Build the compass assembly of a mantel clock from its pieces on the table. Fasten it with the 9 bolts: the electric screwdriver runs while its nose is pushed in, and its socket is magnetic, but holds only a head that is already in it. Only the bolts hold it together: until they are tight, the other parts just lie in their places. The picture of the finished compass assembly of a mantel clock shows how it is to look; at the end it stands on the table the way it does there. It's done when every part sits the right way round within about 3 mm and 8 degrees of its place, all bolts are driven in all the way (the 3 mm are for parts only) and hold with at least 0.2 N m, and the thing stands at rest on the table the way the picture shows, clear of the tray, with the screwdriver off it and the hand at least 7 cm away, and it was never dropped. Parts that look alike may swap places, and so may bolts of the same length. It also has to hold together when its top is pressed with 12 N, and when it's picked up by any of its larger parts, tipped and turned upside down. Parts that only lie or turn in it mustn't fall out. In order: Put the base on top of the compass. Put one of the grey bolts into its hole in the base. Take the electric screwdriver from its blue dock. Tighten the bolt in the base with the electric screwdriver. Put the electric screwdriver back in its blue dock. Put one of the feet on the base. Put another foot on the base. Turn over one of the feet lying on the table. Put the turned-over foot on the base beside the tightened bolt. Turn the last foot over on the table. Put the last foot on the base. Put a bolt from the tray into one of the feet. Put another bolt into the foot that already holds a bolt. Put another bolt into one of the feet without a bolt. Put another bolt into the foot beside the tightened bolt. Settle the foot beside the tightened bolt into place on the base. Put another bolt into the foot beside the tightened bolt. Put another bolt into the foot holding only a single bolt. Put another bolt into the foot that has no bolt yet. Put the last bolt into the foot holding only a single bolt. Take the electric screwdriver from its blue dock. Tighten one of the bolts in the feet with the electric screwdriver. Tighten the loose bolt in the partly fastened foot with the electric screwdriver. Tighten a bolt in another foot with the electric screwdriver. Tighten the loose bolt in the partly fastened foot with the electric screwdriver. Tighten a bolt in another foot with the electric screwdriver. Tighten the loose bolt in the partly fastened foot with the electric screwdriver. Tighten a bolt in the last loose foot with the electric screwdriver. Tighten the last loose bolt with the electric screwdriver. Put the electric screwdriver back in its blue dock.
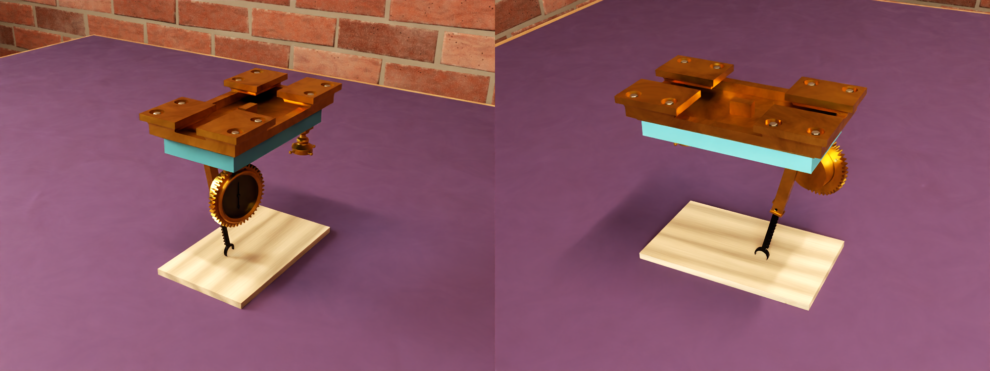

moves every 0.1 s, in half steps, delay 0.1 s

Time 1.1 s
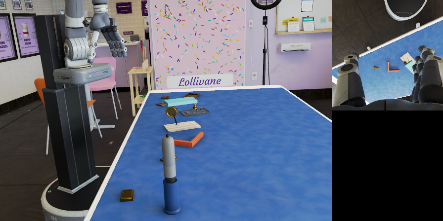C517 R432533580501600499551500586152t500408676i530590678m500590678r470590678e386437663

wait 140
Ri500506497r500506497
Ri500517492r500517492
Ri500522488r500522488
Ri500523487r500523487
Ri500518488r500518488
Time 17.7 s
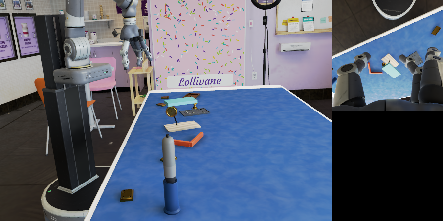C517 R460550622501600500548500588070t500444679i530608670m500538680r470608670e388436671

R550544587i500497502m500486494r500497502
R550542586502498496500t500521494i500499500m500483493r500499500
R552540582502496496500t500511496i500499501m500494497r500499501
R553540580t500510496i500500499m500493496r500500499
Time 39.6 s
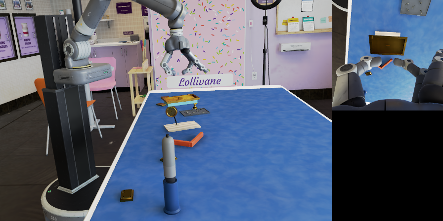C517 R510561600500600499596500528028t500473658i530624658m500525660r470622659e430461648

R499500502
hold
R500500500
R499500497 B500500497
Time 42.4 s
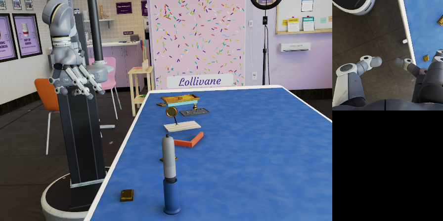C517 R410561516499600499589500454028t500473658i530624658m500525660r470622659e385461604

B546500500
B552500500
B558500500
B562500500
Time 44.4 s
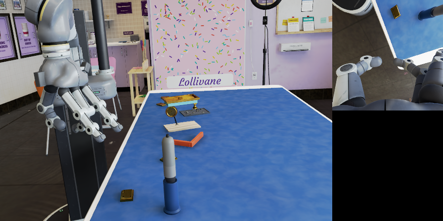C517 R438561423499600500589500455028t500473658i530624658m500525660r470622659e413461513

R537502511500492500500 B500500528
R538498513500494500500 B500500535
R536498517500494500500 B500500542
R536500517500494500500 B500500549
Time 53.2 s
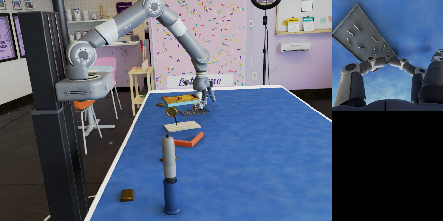C517 R543622664502600502542497591007t500484658i530623659m500514660r470621660e481485624

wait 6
R500502500500496500500
R499508502500490500500
R498512504500486500500
R500514504500482500500
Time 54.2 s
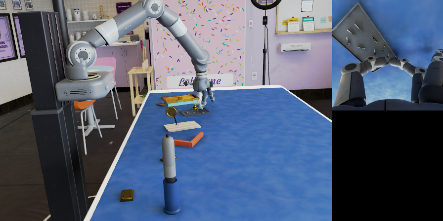C517 R543623664501600502536498593007t500484658i530623659m500514660r470621660e482486624

R500514504500482500500
R499510502500486500500
R497506501500492500500
Rm500501501
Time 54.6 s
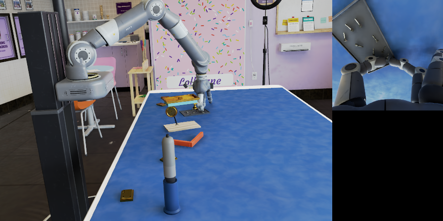C517 R543625665501600502526497597006t500484658i530623659m500513659r470621660e483488623

hold
Rm500502502
hold
hold
Rm500503503
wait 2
Rm500504503
hold
R496504498
Rm500504503
Rm500504503
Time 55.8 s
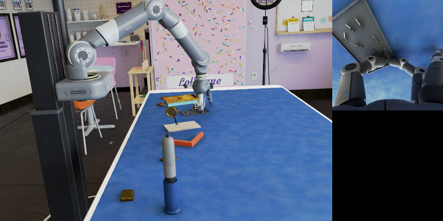C517 R543625664501600503526497597006t500484658i530623659m500513660r470621660e483488623

Rm500504503
hold
hold
Rm500504503
hold
hold
hold
R496506500
R495506502
hold
Rm500505503
R496506500m500505504
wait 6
R495506502
hold
hold
hold
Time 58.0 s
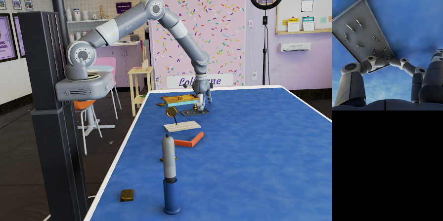C517 R542625664501600503526497597007t500484658i530623659m500514660r470621660e483487623

hold
Rm500504503
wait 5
Rm500505502
R496506503
hold
hold
Rm500505503
hold
hold
hold
hold
Rm500505504
hold
Rt500505500i500502498m500497502r500504496
Rm500496500
Rm500495500
Rt500504500m500496500r500504496
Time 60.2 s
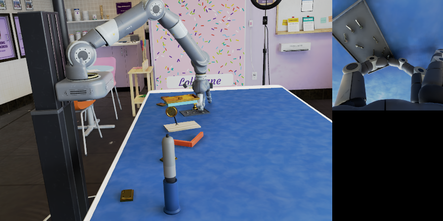C517 R542625665501600503526497597000t500487658i530622659m500510660r470620661e483488623

Rt500500499i500502498m500499500
Rt500501499i500499500m500498499r500501499
Ri500498502r500499500
Ri500498502r500499501
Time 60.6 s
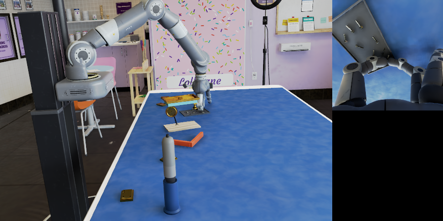C517 R542625665501600503526497597000t500487658i530618663m500510659r470617664e483488623

Ri500499501
Rr500501499
hold
Ri500499501
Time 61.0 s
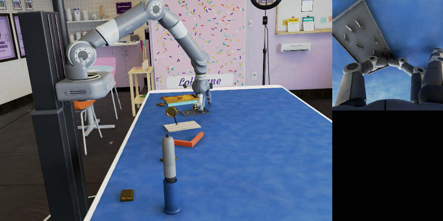C517 R542625665501600502526497597000t500487658i530618663m500510659r470617664e483488623

Rr500498501
Rt500501499r500497502
Rr500496503
Rr500496503
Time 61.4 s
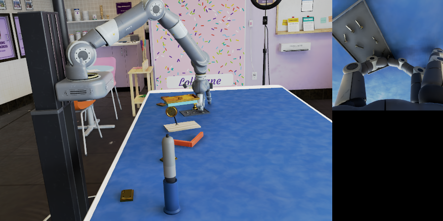C517 R542625665501600502526497597000t500487658i530617664m500510659r470614665e483488623

Rm500499500r500499501
Rt500501500m500500501r500502498
Rt500498500m500502500r500503498
Rt500497500m500503500
hold
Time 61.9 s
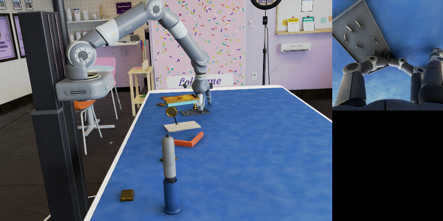C517 R542625665501600502526497597000t500486658i530617664m500510659r470615665e483488623

R498502499
Rm500503501
hold
Rm500503502
Rt500499501m500503502
hold
Rm500504503
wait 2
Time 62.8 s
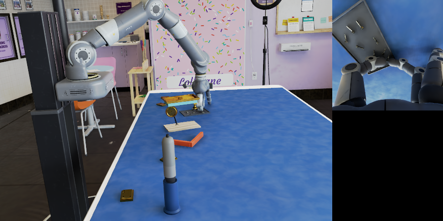C517 R542625665501600502526497597005t500484658i530617664m500512659r470615665e483488623

hold
hold
Rm500504503
Rm500505503
hold
R501504503
Rt500499500
hold
hold
Rm500506503
hold
hold
Rm500506504
hold
hold
Rt500501500m500506504
hold
hold
hold
Rm500507504
hold
Rm500507505
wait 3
R501504503
hold
R504504502
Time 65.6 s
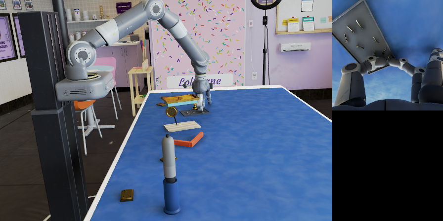C517 R542625665501600503526497597005t500484658i530617664m500513659r470615665e483488623

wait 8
R499504502
R499500502m500507503
R497498501
Rm500506503
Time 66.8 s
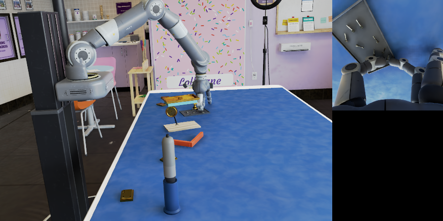C517 R542625664501600502526497597006t500484658i530617664m500514660r470615665e483487623

R498500504
Rm500504502
hold
hold
Rm500503501
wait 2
Rm500503501
R497500505
Rm500502501
